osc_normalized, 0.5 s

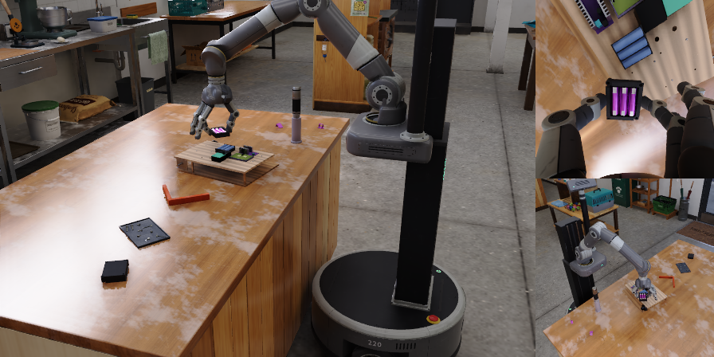R 667 72 118, 0 1 -100, 71 71 1, 53, tips 0 -42 176, 30 95 176, 0 35 178, -30 94 176. Base. Camera -168 1866 751, 31 -87 -39, -94 -33 -2

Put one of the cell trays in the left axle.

[0.068, 0.234, -0.006, 0.002, 0.010, 0.562, 0.49, 0.000, 0.000, 0.000, 0.000, 0.000, 0.000, 0.000, 0.000, 0.000, 0.000, 0.000, 0.000, 0.000, 0.000, 0.000]
